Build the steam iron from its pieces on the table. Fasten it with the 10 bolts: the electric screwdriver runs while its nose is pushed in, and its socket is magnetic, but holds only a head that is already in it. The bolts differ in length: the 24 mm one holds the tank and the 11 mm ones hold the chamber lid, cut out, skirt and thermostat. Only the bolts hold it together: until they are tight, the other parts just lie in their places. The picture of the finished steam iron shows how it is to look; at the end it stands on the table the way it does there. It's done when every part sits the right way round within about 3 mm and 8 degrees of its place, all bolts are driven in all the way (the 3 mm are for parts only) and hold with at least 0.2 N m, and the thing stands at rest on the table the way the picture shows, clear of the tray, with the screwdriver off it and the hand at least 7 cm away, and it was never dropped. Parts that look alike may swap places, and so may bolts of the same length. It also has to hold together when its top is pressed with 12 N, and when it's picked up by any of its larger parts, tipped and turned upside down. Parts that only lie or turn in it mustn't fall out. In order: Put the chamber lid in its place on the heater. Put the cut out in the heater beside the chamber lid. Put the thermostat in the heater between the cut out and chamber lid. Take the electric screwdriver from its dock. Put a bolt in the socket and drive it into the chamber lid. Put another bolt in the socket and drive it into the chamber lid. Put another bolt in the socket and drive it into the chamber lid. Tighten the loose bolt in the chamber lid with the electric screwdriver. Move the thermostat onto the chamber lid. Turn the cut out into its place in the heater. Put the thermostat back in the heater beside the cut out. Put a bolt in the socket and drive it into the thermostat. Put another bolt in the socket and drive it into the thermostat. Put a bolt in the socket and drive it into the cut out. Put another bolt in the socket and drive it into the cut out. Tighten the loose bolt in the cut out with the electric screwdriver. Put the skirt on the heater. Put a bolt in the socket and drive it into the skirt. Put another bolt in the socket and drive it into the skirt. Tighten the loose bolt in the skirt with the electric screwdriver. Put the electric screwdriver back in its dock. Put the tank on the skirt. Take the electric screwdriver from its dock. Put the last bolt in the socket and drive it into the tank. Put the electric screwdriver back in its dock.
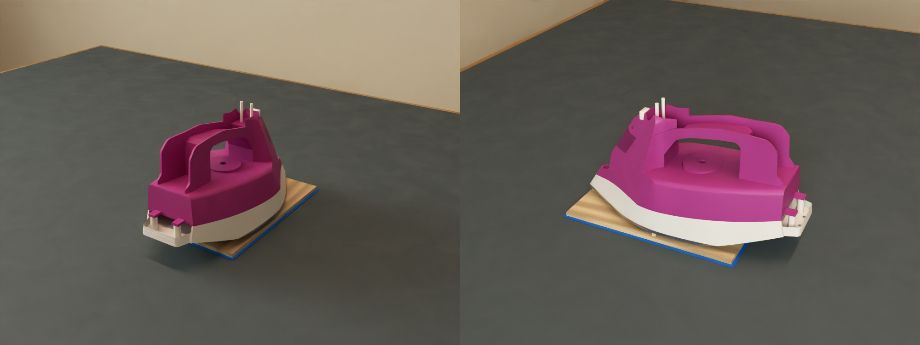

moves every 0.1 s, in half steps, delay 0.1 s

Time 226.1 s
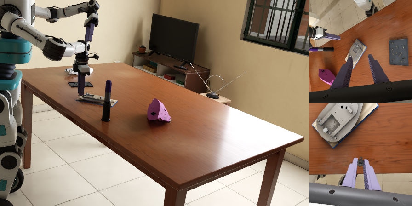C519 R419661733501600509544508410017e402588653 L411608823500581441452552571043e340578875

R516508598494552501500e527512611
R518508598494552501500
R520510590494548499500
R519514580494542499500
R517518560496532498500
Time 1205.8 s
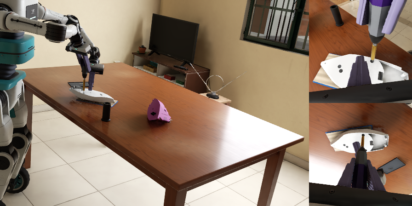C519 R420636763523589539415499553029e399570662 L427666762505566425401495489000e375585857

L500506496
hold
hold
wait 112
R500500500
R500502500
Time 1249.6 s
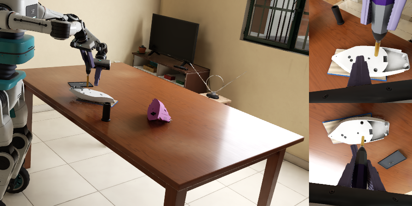C519 R424632775523589539415499553029e401568673 L435661775497567426400500503000e375583858

R507518533 L509508489497530508500
R504520518 L496512476497522508500
R501516508 L492520473497512506500
R500510502 L494524479500504502500
R500504502 L495522486
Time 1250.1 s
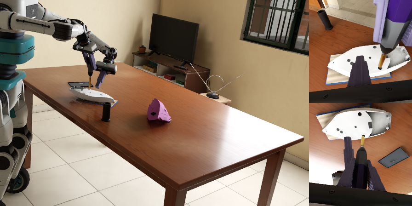C519 R426637782523589539415499553029e402571681 L435665771478564426403495524000e385589844

L497518492
R498498500 L498510496
hold
hold
hold
hold
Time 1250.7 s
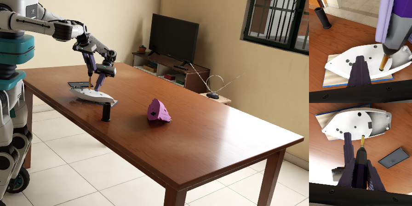C519 R426637782523589539415499553029e401571681 L435668769479564427403495524000e385591842

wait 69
R500500500
R500502500
R500504502
R498504502
hold
R498500500
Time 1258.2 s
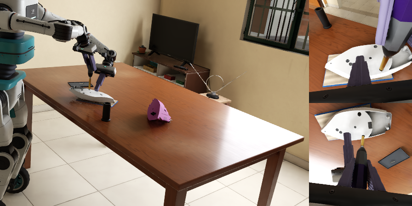C519 R426638782523589539415499553029e401572682 L435668769479564427403495524000e385591842

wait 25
R500500500
R500502500
R498504500
hold
R500502500
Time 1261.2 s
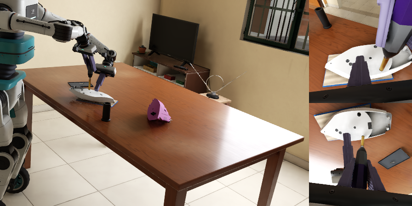C519 R425639782523589539415499553029e401572682 L435668769479564427403495524000e385591842

R500502500
R500502498
R498504498
R498506496
R498506496
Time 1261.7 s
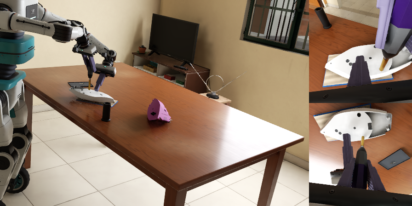C519 R425640782523589539415499553029e401573682 L435668769479564427403495524000e385591842

hold
R500502500
R500500500
R500498500
R500496500
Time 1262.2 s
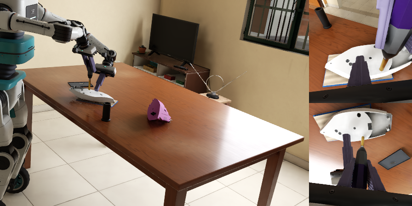C519 R425640782524589539415499553029e401573681 L435668769479564427403495524000e385591842

hold
L500500500
hold
hold
R500498500
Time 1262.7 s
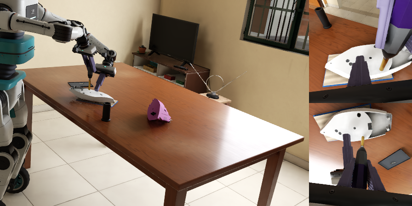C519 R425640782523589539415499553029e401573682 L435668769479564427403495524000e385591842

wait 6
R500502498
R500506498
R498512496
R499516494
R499518494
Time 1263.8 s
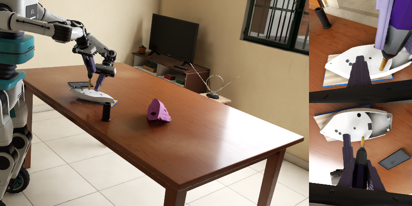C519 R425641782524589540415499553029e401573681 L435668769479565427403495524000e385591842

R500516496
R500510496
R498512496
R498516496
R498518496
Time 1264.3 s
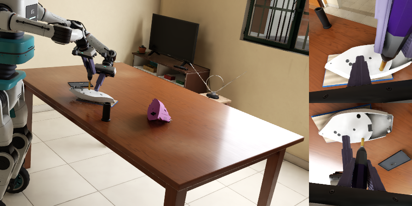C519 R425643782524588540415499553029e401575681 L435668769479565427403495524000e385591842

hold
hold
hold
R498514496
hold
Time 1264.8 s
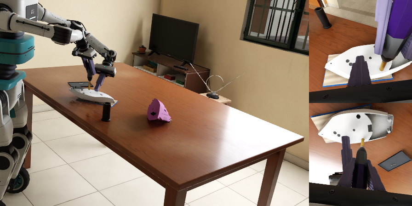C519 R425644782524588540415499552029e401575681 L435668769479565427403495524000e385591842

hold
hold
hold
R498512496
hold
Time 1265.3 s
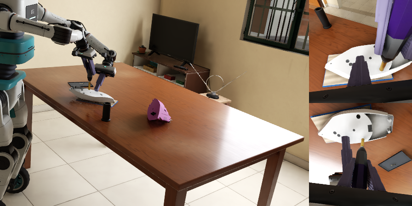C519 R425644782524588540415499552029e401575681 L435668769479565427403495524000e385591842

R499512494
hold
hold
hold
hold
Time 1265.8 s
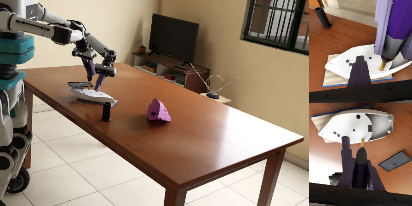C519 R425645782524588540415499552029e401575681 L435668769479565427403495524000e385591842

R500512496
hold
hold
R499512494
hold
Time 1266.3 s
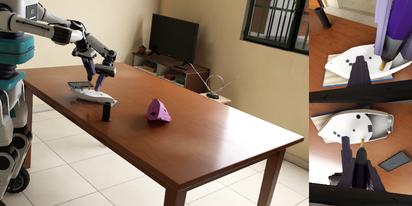C519 R425645782524588540415499552029e401575681 L435668769479565427403495524000e385591842

hold
hold
hold
hold
R499512494
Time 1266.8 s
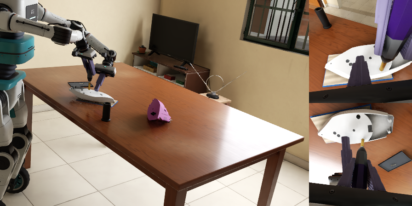C519 R425645782524588540415499552029e401575681 L435668769479565427403495524000e385591842

hold
hold
hold
hold
hold
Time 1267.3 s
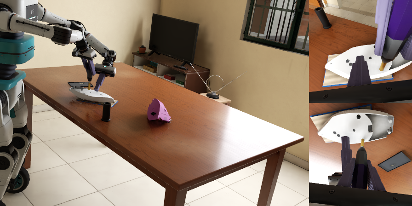C519 R425645782524588541414499552029e401575681 L435668769479565427403495524000e385591842

R499512494
hold
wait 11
L502506500
L504512500
L502514500
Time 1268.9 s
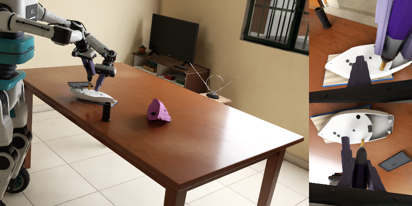C519 R425645782524588540415499552029e401576681 L435668769479565427403495524000e385591842

L502514500
L502514504
L499514506
L497520508
L497526506
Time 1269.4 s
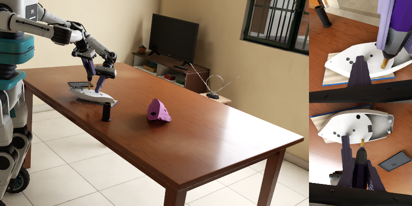C519 R425645782524588541415499552029e401576681 L436670769479564426403496524000e386593840

R500506496 L495530508
R500500498 L493534509
R502492502
R502486504
R502474504
